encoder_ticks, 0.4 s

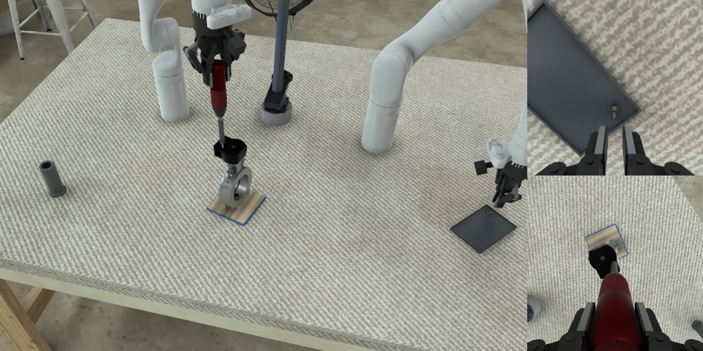R joints 34 19 -8 63 3 97 9, 413 -47 420, 2 1 -100, 77 -64 1, 35. L joints -73 35 -23 115 22 34 118, 279 652 65, 1 -1 -100, -99 -13 0, 13. Camera 1250 253 989, -69 -16 -70, -23 97 0
2431,2267,1953,2763,2085,3152,2148,35,1218,2447,1785,3358,2303,2440,3387,13

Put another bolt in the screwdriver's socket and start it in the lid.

2432,2267,1953,2760,2085,3155,2148,25,1226,2451,1793,3365,2311,2423,3378,13
